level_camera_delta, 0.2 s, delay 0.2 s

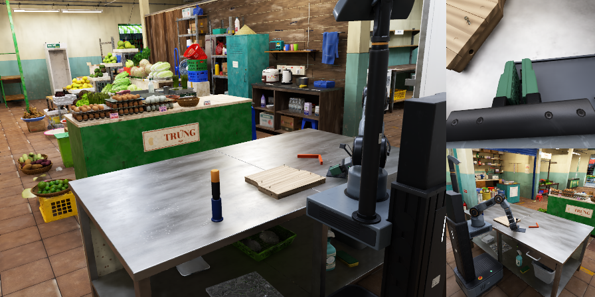R 530 630 1681, -84 46 30, 33 0 94, 8. Base. Camera 1415, -1 28 96, 100 4 0

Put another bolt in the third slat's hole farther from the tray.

R499500500500500500492 B500500500
